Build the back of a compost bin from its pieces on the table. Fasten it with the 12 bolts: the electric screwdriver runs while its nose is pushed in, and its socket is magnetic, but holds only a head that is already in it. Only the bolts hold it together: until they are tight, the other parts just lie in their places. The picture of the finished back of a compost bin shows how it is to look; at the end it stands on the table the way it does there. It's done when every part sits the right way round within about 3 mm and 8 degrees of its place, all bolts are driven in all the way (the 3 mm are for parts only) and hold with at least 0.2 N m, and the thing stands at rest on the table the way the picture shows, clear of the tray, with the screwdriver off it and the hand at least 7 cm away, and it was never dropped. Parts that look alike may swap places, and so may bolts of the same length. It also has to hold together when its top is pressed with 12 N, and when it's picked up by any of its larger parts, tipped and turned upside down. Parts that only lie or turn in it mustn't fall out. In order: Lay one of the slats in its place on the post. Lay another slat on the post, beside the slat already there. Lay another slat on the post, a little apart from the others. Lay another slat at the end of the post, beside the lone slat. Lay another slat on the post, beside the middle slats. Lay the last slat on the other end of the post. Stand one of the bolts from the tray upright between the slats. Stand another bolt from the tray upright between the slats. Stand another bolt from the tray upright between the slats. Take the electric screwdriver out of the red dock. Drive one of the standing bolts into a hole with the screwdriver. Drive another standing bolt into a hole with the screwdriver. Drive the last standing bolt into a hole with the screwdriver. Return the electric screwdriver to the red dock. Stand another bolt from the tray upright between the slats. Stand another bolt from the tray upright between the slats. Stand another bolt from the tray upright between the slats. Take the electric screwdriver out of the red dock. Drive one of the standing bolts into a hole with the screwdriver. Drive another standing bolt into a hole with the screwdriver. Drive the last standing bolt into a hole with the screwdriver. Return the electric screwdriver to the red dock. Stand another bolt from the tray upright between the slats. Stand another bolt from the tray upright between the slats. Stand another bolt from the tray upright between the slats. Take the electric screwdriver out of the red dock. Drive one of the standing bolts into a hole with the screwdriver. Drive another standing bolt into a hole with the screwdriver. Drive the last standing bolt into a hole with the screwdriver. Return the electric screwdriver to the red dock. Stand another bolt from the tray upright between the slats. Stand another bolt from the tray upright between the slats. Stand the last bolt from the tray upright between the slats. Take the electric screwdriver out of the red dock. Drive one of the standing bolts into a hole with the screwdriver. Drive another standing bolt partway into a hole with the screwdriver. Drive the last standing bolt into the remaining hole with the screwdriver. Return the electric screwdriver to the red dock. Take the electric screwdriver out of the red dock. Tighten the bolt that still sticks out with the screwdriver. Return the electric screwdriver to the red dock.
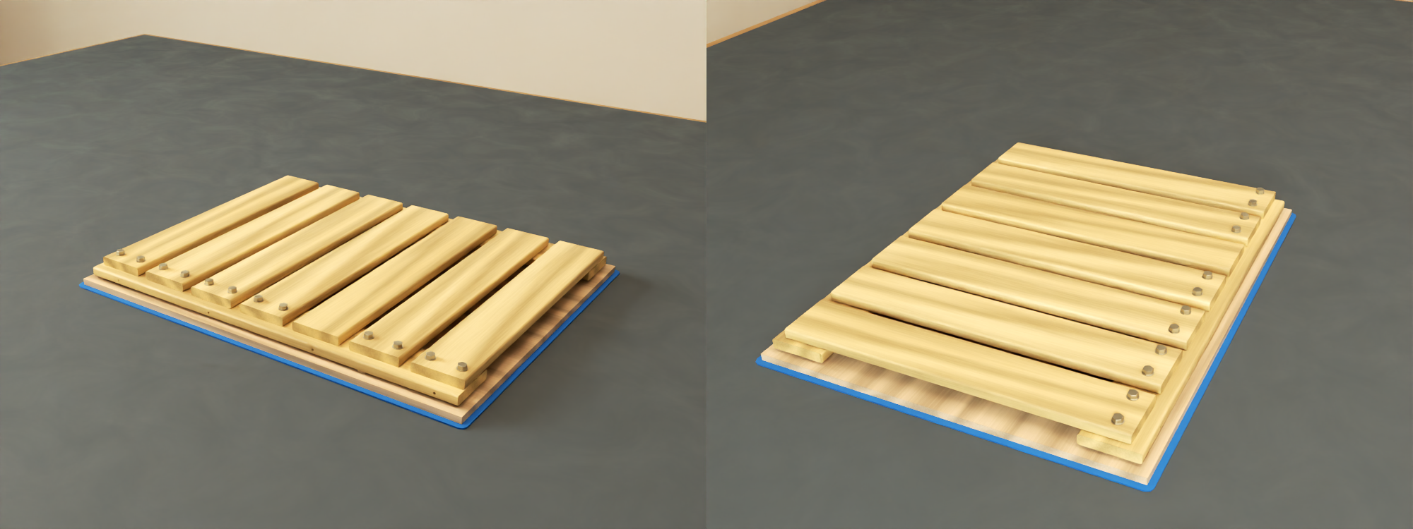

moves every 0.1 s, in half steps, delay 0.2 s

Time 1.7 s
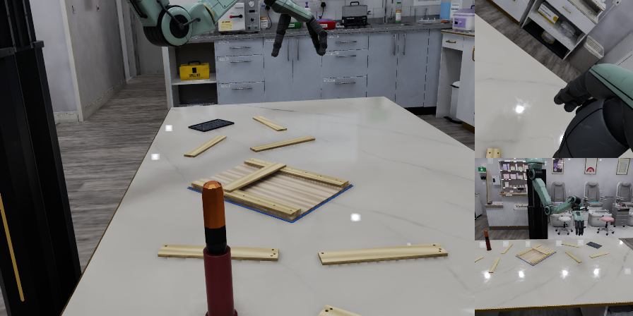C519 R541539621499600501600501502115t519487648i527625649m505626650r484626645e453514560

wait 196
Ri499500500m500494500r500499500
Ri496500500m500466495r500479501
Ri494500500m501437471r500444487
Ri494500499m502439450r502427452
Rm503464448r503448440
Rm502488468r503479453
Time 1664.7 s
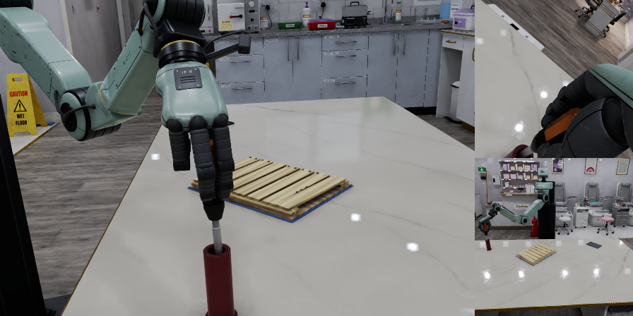C519 R488555401504600498515497401020t520538648i531575650m508578649r487551567e425547479

R500444503
R503454510500498500500
R511470527500496500500
R519488548500492500500
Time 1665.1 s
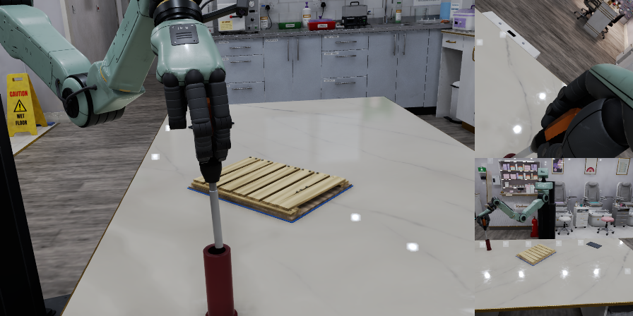C519 R488542401504600498515497401020t520538648i531574650m508578649r487551567e428540477

R530502570500488500500
R539512584501484502500
R538516587500482503500t506538483
R535520589501484502500
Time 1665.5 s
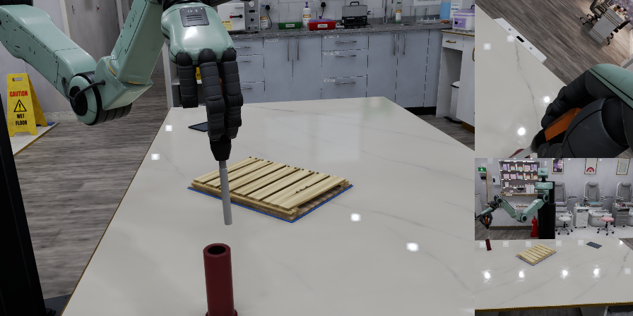C519 R494541413505600498522497403020t520538648i531574650m508578649r487551567e431544484

R535520589501484502500
R538518589501484502500
R541518590501484502500
R539518588503484500500
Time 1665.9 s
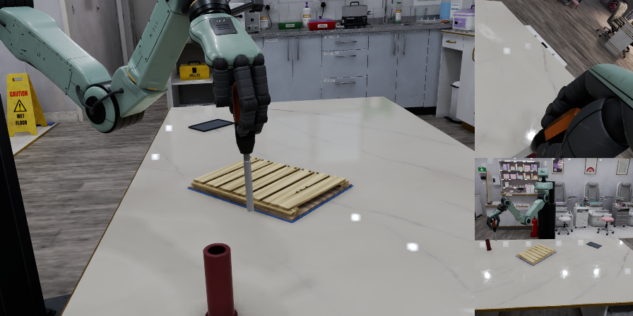C519 R502546433503600499535497406019t520538648i531575650m508578649r487551567e434551495

R537520588503482500500
R537518588501482502500
R538520589501484502500
R538522589501484502500t505538484
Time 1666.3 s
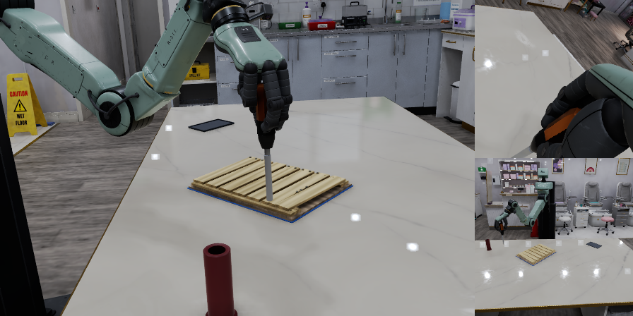C519 R511550453503600500547498412019t521538648i531575650m508578649r487551567e436555505

R538520589500484500500
R538518589502484499500
R538518589503484500500
R538518589501482502500
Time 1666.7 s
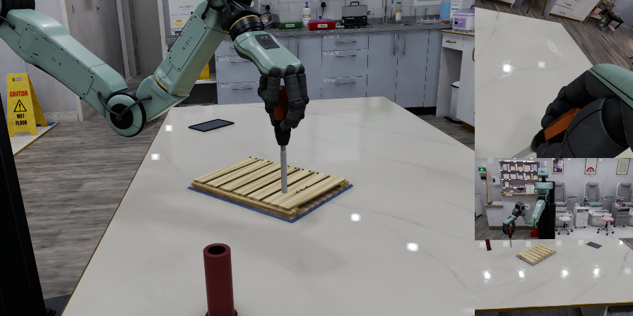C519 R519555473502600500558499418019t521538648i531575650m508578649r487551567e437558516

R535516589500482500500
R531516584500484500500
R526518571500488500500
R519522548503492500500
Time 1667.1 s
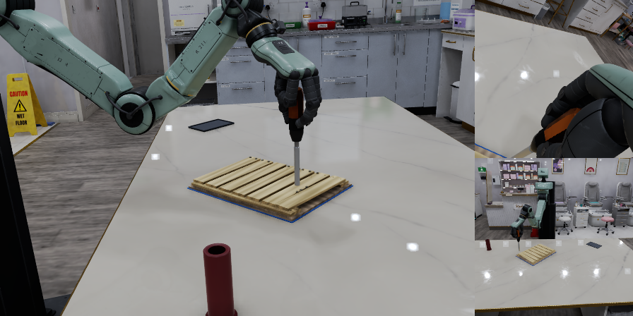C519 R528560493501600500568500427019t521538648i531575650m508578649r487551567e439559525

R510524523503496500500
R502518506
hold
R498498501
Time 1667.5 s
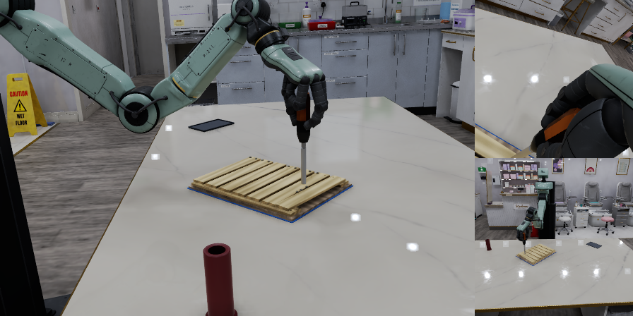C519 R531565502500600501571501430019t521538648i531575650m508577649r487551567e438560528

hold
R500498500
hold
hold
Rt504538484
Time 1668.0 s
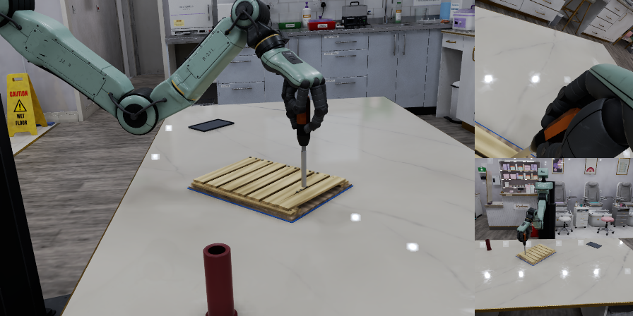C519 R531565503501600501571501430019t521538648i531574650m508577649r487551567e438561529

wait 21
R501502502
R501508504
R501512504
R500510503
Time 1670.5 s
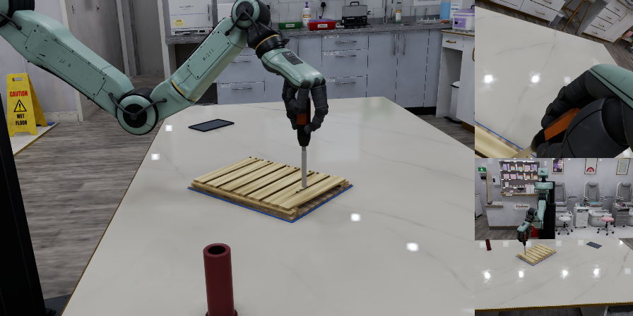C519 R531566503501600501571501430019t521538648i531574650m508578649r487551567e438561529

R500506503
R500506503
hold
hold
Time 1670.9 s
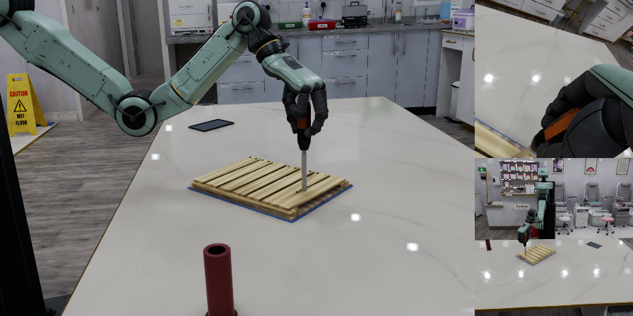C519 R531569503501600501571501430019t521538648i531574650m508578649r487551567e437562529

R499498498
R497500500
R498500501
hold
R500496500
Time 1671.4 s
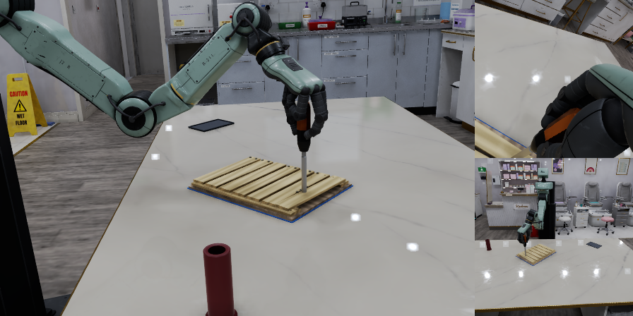C519 R531569503501600501571501430019t521538648i531574650m508578649r487551567e437562529

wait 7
Rm499481491
R500500500
hold
R500500500
hold
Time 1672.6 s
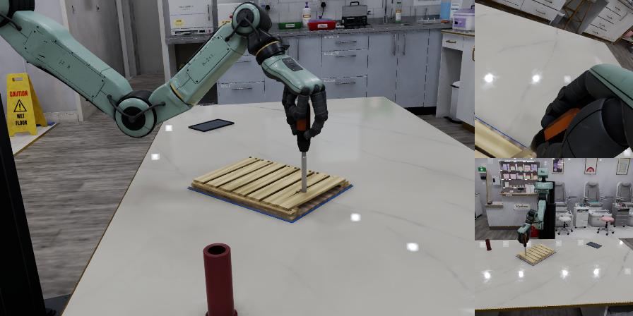C519 R531569503501600501571501430019t521538648i531574650m509577649r487551567e437562529

hold
hold
hold
hold
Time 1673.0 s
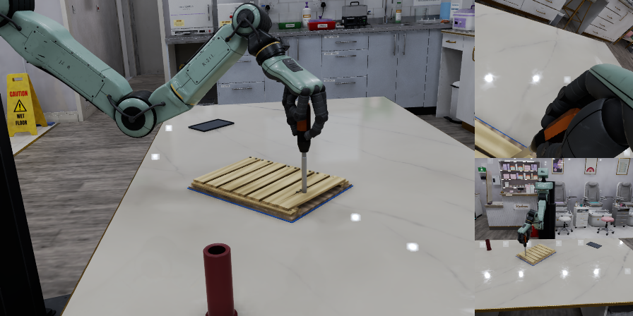C519 R531569503501600501571501430019t521538648i531574650m509577649r487551567e437562529

hold
hold
R498500501
R498502501
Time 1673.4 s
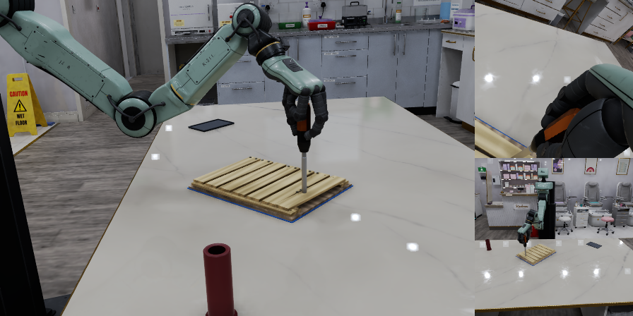C519 R531569503501600501571501430019t521538648i531574650m509577649r487551567e437562529

R500502500
hold
hold
hold
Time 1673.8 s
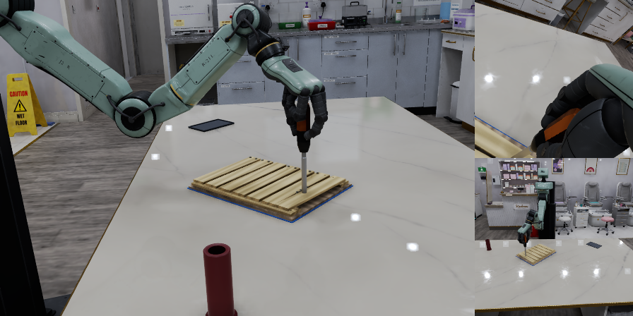C519 R531570504501600501571500430019t521537648i531574650m509577649r487551567e436562529

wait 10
Rt504537484
hold
hold
hold
hold
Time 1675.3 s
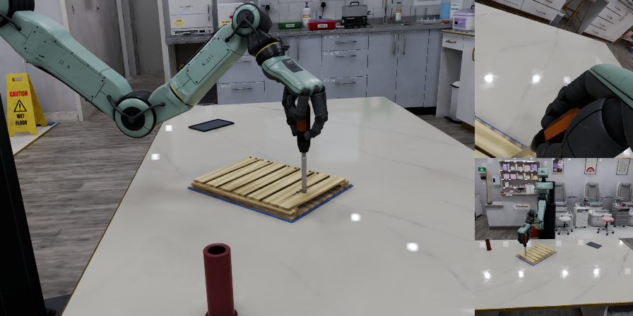C519 R531570503501600501571500430019t521537648i531574650m509577649r487551567e436562529

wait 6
R497500502
R492498506
R489498506
R490498503
R490498500
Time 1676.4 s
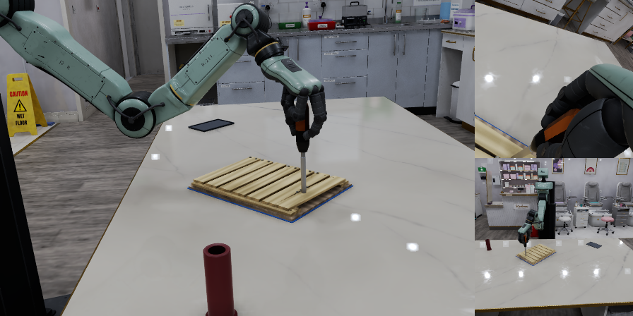C519 R530570504501600501571501430019t521537648i531574650m509577649r487551567e436563530

R489498498
R489496496
R492496493
R496490495
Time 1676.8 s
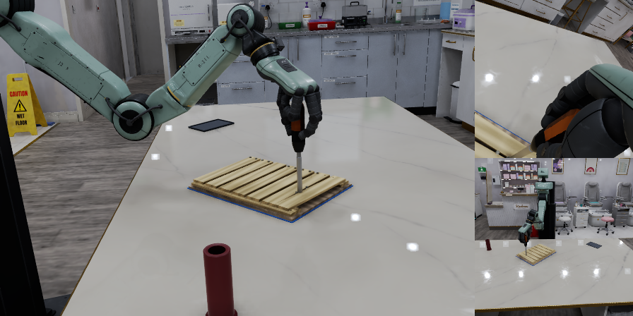C519 R528570504501600501571500430019t521537648i531574650m509577649r487551567e434565530

R499484498
R497478492
R493474485
R494474482
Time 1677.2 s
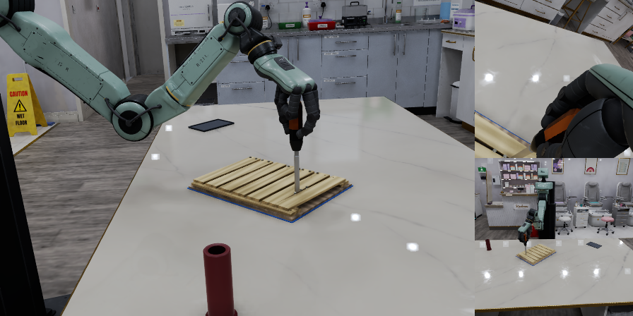C519 R527567503501600501571501430019t521537648i531574650m509577649r487551567e435564529

R494478482
R496484488
hold
Rm498481491
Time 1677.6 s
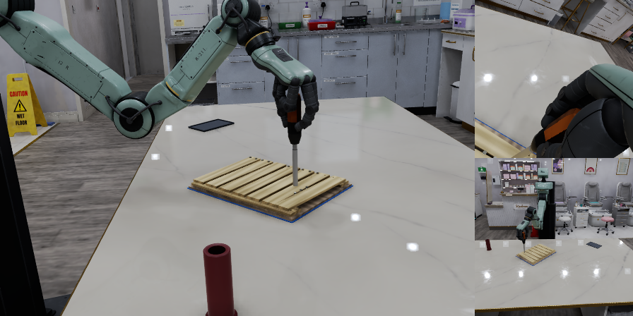C519 R526563499501600501571501430019t521537648i531574650m509577649r487551567e436562527

hold
hold
hold
hold
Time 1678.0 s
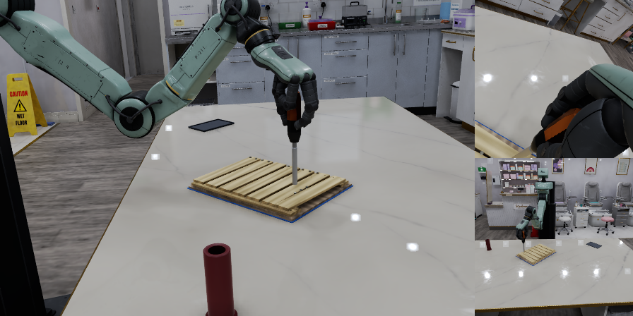C519 R526562499501600501571501430019t521537648i531574650m507577649r487551567e437562527

hold
hold
Rt503537484
hold
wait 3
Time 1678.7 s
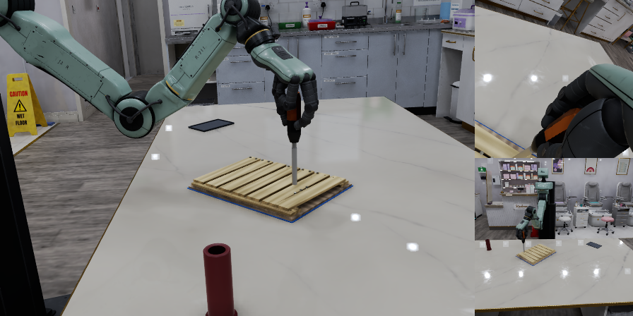C519 R526562499501600501571501430019t520537648i531574649m507577649r487551567e437562527

Rt505537484
hold
hold
hold
hold
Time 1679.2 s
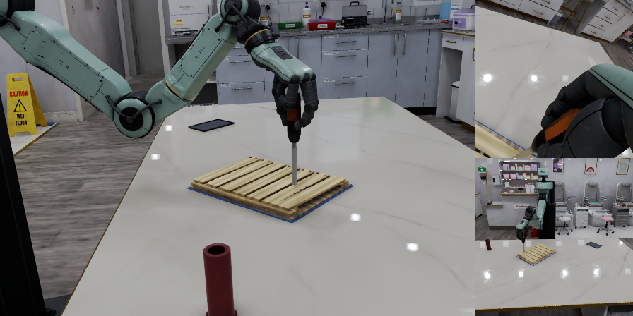C519 R526562499501600501571501430019t520537648i531574649m507577649r487551567e437562527

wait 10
R498498501
R499506508i496479492
R501516517
R503518518
R504516515
R500514507
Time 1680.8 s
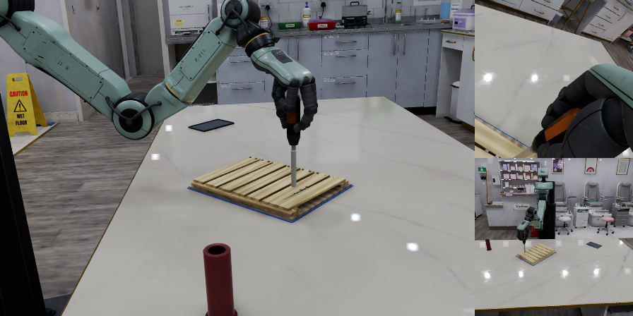C519 R526565502501600501572500430019t520537648i531574650m507577649r487551567e435564528

R500510503
R498504501
hold
hold
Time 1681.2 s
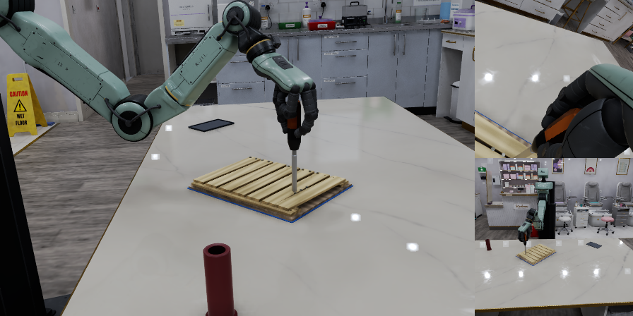C519 R526568503501600501571501430019t520537648i531574650m507577649r487551567e434565529

hold
hold
R500498500
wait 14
Rt504537485
hold
hold
hold
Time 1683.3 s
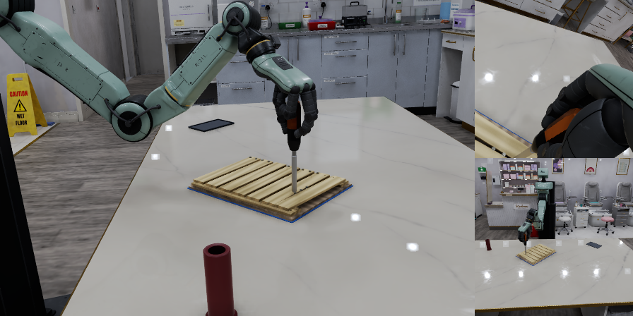C519 R526568503501600501571501430019t520537648i531574650m507577649r487551567e434565529

Rt505538484
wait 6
R499498498
hold
hold
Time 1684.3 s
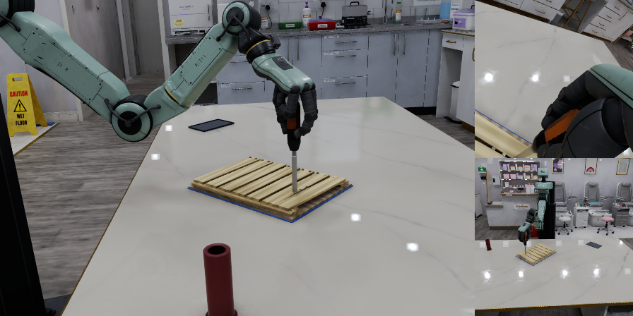C519 R526568503501600501571501430019t519537648i530574650m507577649r487551567e434565529

R500498500
hold
hold
hold
hold
hold
hold
hold
hold
hold
hold
hold
hold
hold
Rm500481491
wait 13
Rt506538484
hold
hold
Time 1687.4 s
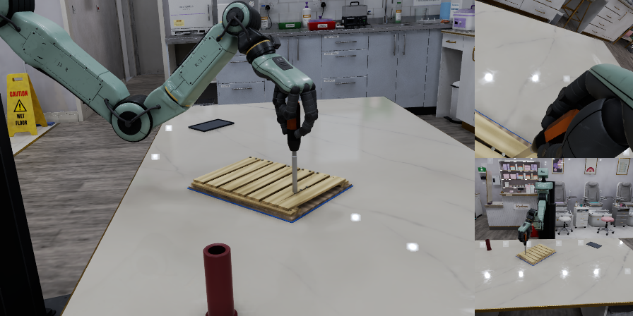C519 R526568503501600501571501430020t519537648i530574650m508577649r487551567e434565529

hold
Rm499482492
hold
Rt504538484
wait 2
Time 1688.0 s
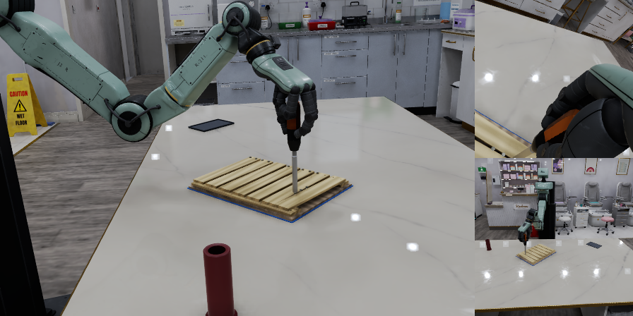C519 R526568503501600501571501430020t520537649i530574650m508577649r487551567e434565529

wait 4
R500500500
R500504500
R499508498
Re500512500
hold
hold
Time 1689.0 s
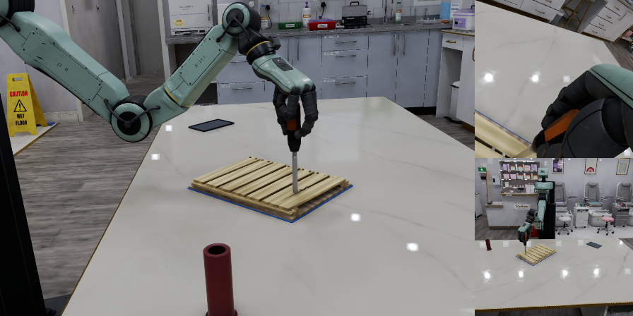C519 R526569503501600501571500430019t520537648i530574650m508577649r487551567e434566529

hold
hold
hold
hold
hold
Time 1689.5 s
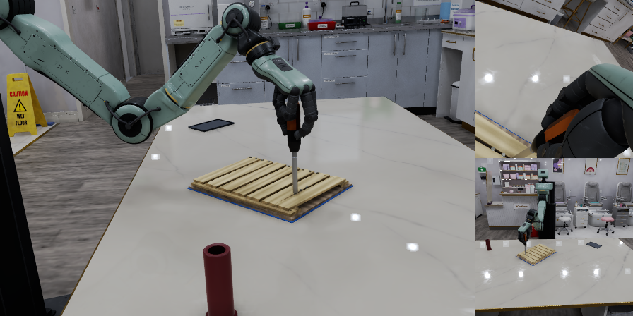C519 R526569503501600501572500430019t520537648i530574650m508577649r487551567e434566529

R500506500
hold
R500508500
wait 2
R499508498
R499510498
R500510500
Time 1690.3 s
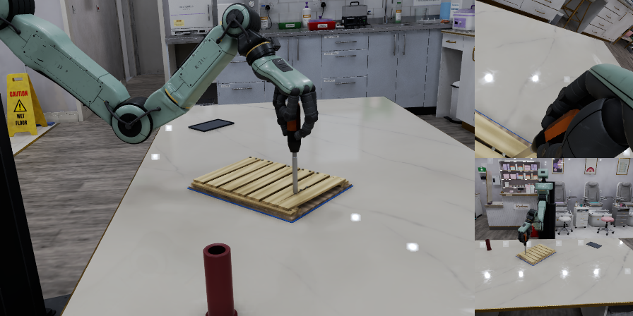C519 R526569503501600501572500430019t520537648i530574650m508577649r487551567e434566529

R500510500
hold
R500510500
hold
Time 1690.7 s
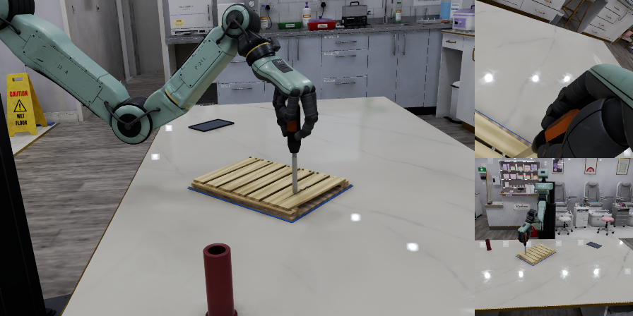C519 R526570503501600501572500430019t519537648i530573649m508577649r487551567e434566529

R498508501
hold
hold
hold
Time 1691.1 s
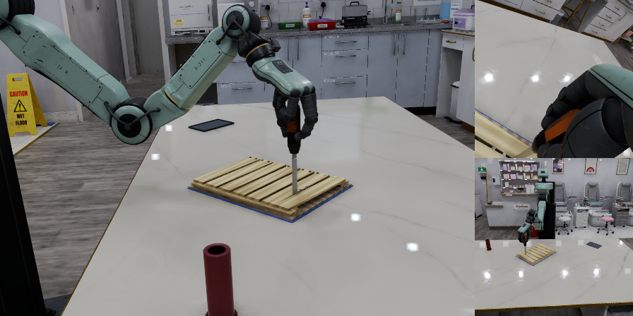C519 R526570503501600501572500430019t519537648i530573649m508577649r487551567e434567529

R500502500
R501496502
R504494505t506538484
R506494508
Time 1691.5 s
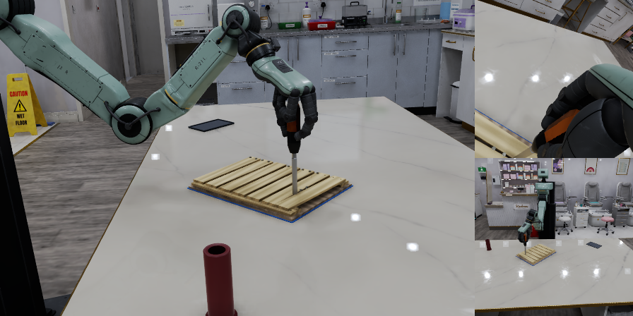C519 R526569503501600501572500430019t519537648i530573649m508577649r487551567e434566529

R503488508
R502484506
R502478503
R501474502
